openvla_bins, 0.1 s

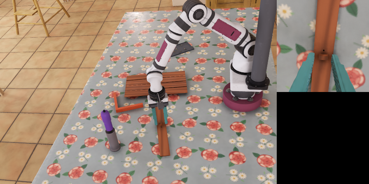R 98 128 1287, 15 80 58, -99 14 6, 32. Camera 959, -14 -76 -64

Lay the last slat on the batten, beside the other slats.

128 130 130 128 128 128 103
